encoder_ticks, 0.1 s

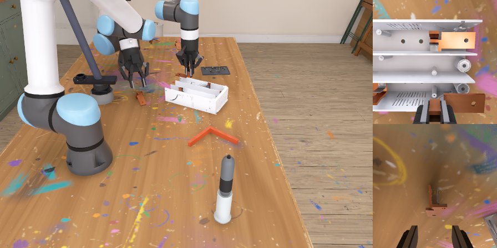R joints 69 14 115 111 110 -46, 167 2 844, 21 -40 -89, 88 47 0, 42. L joints 31 7 118 125 91 95, 395 62 881, 1 1 -100, -89 45 0, 12. Camera 396 -1185 1437, -1 83 -56, 100 1 0
2833,2206,3357,3311,3294,1527,42,2406,2126,3390,3467,3081,3125,12

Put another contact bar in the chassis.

2832,2206,3357,3311,3294,1527,42,2406,2127,3392,3469,3081,3124,0
